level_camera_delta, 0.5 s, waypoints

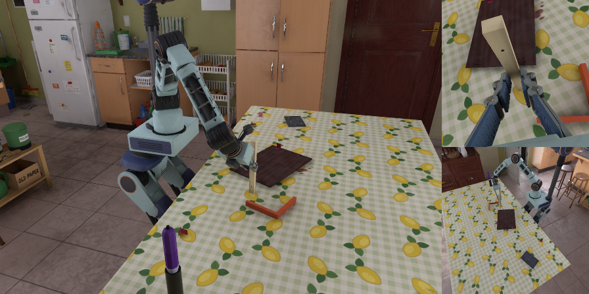R 90 601 1082, 36 71 61, 86 0 -51, 18. Base. Camera 726, -1 43 90, 100 3 0

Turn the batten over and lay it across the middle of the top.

R513476523491500509482
